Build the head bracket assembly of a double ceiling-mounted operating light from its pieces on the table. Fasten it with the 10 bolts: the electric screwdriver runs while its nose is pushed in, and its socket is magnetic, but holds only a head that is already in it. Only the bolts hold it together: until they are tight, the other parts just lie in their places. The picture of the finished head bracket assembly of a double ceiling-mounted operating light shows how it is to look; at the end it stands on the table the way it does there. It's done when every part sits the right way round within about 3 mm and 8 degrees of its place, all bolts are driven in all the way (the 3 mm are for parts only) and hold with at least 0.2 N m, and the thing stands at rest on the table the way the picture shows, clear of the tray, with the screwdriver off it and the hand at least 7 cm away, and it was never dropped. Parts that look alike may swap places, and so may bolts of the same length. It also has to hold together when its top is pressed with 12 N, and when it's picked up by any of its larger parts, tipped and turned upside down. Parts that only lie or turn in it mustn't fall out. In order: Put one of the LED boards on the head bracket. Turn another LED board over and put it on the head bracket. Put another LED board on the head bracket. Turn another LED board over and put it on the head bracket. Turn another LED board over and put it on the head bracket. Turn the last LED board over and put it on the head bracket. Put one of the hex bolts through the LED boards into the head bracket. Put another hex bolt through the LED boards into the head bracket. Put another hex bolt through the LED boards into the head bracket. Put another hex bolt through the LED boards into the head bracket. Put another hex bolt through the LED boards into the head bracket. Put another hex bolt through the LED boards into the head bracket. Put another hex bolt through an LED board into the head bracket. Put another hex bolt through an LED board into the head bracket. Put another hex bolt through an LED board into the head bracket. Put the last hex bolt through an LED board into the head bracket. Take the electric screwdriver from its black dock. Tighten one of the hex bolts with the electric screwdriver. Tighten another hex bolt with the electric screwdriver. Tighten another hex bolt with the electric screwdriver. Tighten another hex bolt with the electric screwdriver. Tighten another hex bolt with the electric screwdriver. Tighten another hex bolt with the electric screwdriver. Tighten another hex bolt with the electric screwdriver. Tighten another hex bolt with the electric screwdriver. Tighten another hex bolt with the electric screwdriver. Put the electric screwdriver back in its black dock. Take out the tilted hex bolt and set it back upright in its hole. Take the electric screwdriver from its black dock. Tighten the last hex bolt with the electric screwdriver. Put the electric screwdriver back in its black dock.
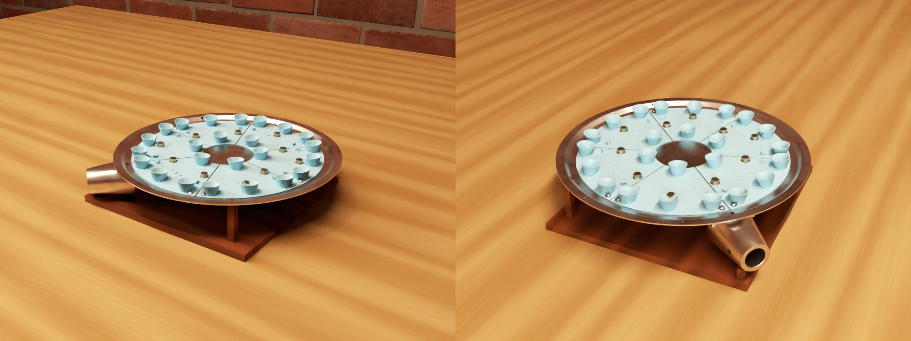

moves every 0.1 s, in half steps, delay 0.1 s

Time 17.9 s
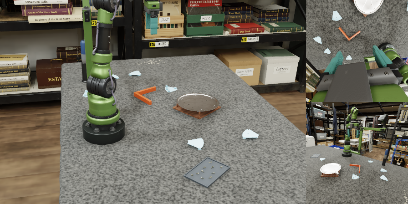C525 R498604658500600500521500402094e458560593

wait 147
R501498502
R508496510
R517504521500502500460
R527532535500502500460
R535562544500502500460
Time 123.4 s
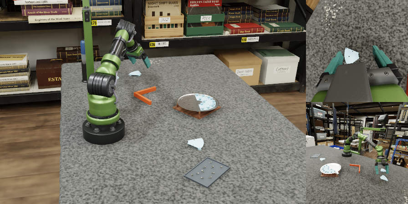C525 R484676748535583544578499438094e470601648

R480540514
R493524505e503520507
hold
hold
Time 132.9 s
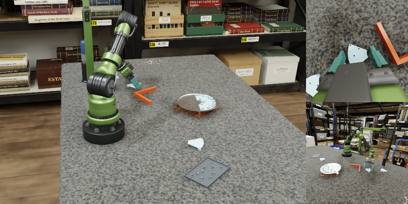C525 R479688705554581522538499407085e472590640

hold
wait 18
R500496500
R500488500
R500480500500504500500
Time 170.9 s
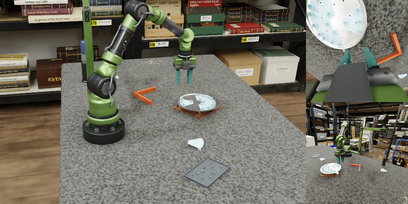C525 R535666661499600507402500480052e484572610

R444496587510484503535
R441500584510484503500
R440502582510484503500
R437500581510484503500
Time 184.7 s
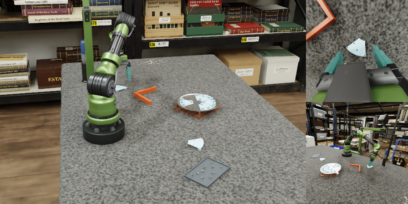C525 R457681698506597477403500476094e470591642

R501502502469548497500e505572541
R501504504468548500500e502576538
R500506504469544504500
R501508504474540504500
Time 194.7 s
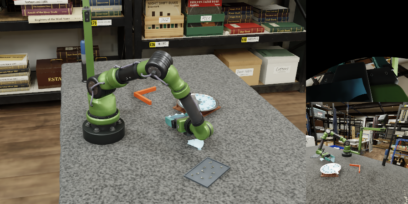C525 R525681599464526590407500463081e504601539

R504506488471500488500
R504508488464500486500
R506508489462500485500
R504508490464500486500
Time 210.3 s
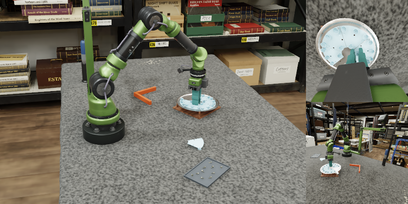C525 R549681633501600500455500411013e497577599

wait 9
R500502500
R502504499
R502504499
hold
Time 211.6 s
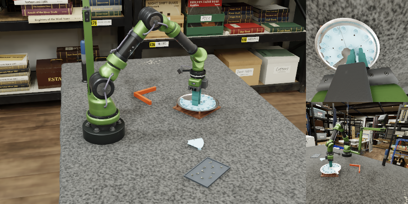C525 R549682633501600500455500411013e497577599

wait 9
R498500501
hold
hold
hold
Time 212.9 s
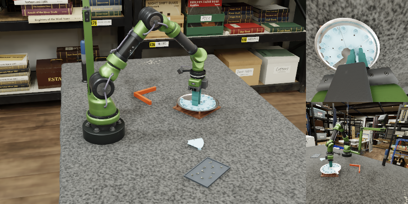C525 R549682634501600500455500411013e497577599

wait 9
R500500500500500500506
hold
hold
hold
hold
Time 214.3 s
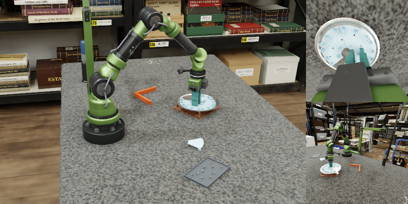C525 R549682634501600500455500411019e497577599

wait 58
R500490500
R499476498500502500500
R500462489499514498500
R501456476496528495540
R503460458493544492540
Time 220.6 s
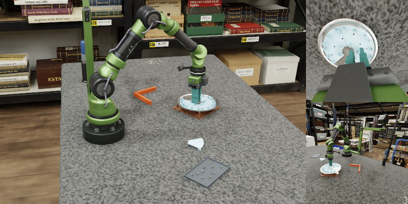C525 R549677633501600500451501413019e495575598

R504470445492558490540
R502478441490564491540
R500486440489566494540
R498492441489566494540
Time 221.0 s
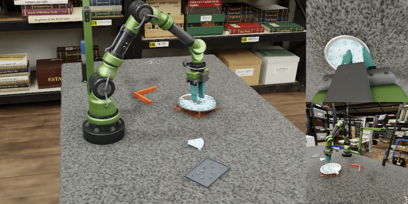C525 R550670622506599492421500439042e488570597

R500494440487566494538
R500496440486566497500
R500500440487564499500
R498502441485564500500
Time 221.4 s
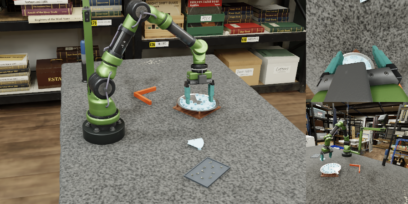C525 R550669609503598480401500484094e486570598

R496502441486566501500
R494500442486566503500
R493498440487564505500
R494500442488564507500
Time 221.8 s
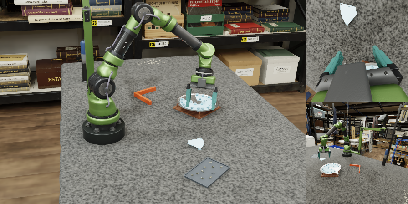C525 R549669596490595472406500534094e490572600

R495502444488566509500
R493502445488566509500
R491504445491564510500
R493506445494564511500
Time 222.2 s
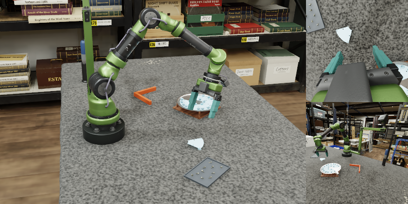C525 R547669583470592473433500575094e497577599

R496510446494564513500
R496514446494564513500
R493518445497564514500
R493526449499562513500
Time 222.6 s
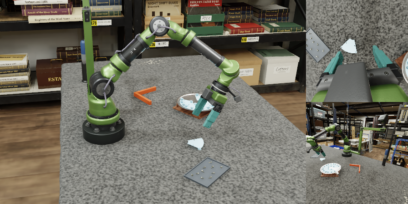C525 R546671571452587489477500597094e507585594

R495532455500556511500
R496534469501540508500
R498534484500522504500
R500522494
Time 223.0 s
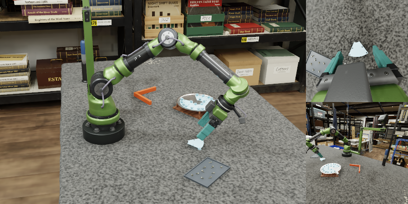C525 R545677562444582510517499599094e515593585

R499508498500502500500
hold
hold
hold
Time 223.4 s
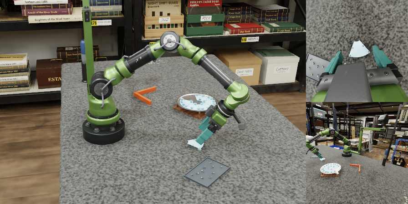C525 R545680561444582512521500598094e516595585

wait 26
R501510502500498500500
R501522504
R501530504500496500500
R501528504
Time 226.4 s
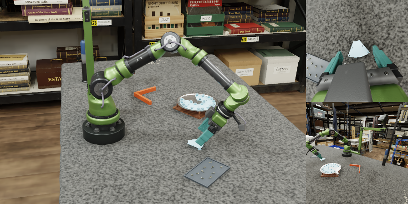C525 R545682562444582512520500598094e517596585

R501522504
R500516500
R500510500
R500508500
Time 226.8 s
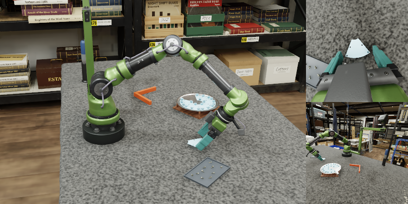C525 R545687562444582511519500598094e519599585

R500506500
hold
hold
hold
Re502504510
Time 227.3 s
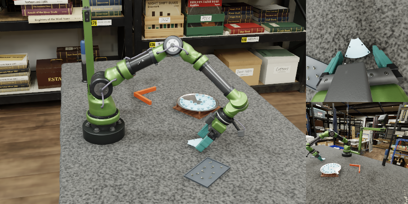C525 R545689562444582511519500598094e519600585

hold
hold
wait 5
R500500500500500500485
hold
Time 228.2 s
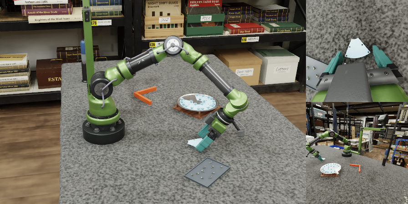C525 R545688562444582511519500598094e519600587

hold
hold
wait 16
R500496500
R500484500
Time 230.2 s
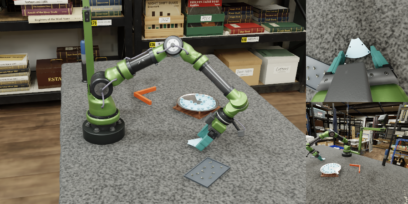C525 R545688562444582511519500598081e519600587

R504472499500496494500
R512460497498490484500
R522456496496484474500
R531464496497480465500
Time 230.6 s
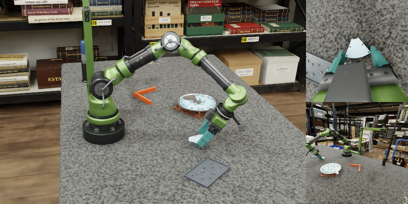C525 R546683562448585509515499599081e516595588

R535472497496476458500
R536480499498476456500
R535484497500476457500
R537488496502476456500
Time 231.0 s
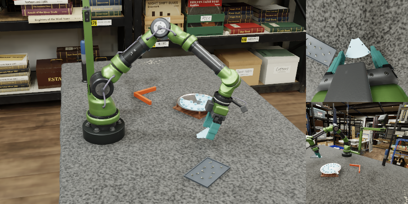C525 R553677561475597500498500600081e506583591

R538488498506476455500
R538490498508476456500
R538492498509476458500
R538494498512474459500
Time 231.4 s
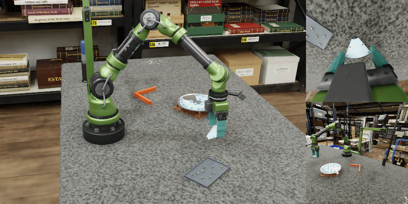C525 R561674561508600502480499598081e498575587

R535494497513474458500
R535492497513476458500
R536492499516476459500
R536494499519476460500
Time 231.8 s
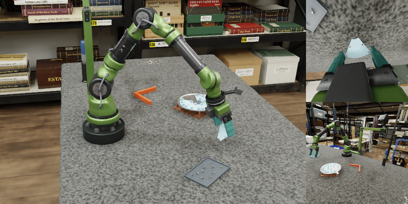C525 R570673560537592515462500592081e493572577

R536496499521476461500
R539496500522474463500
R539496500524474463500e512540416
R539498500526476464500
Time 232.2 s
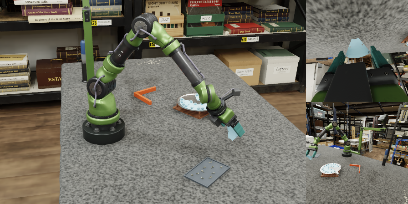C525 R578672560556575537445500584081e493576561

R539498500529476465500
R538502502529474465500
R534510499530476467500e536584438
R532518500529478471500
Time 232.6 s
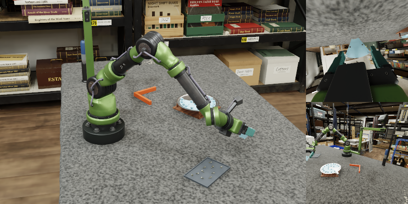C525 R586672560563548561431500572081e498589544

R526526500525482477500e537592462
R515532500516490487500e531568486
R507532502507496495500
R503526501501498497500
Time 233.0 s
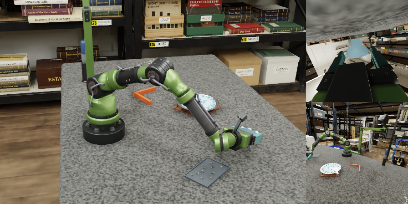C525 R591677560560525576422500562081e506607536

R502520499498500501500
R499514496492500507500
R495508493484500513500
R492508490475500518500
